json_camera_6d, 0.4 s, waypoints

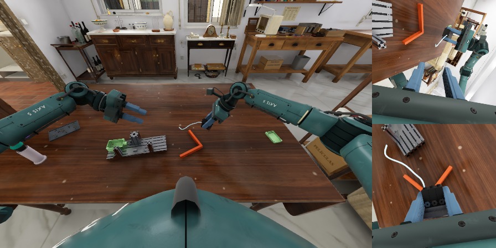R 94 -3 593, -52 58 63, 20 -63 75, 35. L -174 -28 482, 88 35 33, 48 -70 -53, 37. Base. Head 0 45. Camera 561, 0 -71 -71
{"right": {"position": [0.094, -0.003, 0.593], "rotation": [-0.830, -0.516, -0.211, 0.200, -0.629, 0.751], "gripper": 0.035}, "left": {"position": [-0.174, -0.028, 0.482], "rotation": [-0.042, -0.625, 0.779, 0.475, -0.699, -0.535], "gripper": 0.037}, "base": [0.000, 0.000, 0.000], "head": [-0.001, 0.787]}

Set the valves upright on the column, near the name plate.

{"right": {"position": [-0.056, -0.004, 0.527], "rotation": [-0.761, -0.513, -0.396, 0.014, -0.624, 0.781], "gripper": 0.025}, "left": {"position": [-0.169, -0.027, 0.484], "rotation": [-0.042, -0.629, 0.777, 0.478, -0.695, -0.537], "gripper": 0.037}, "base": [0.000, 0.000, 0.000], "head": [0.000, 0.787]}
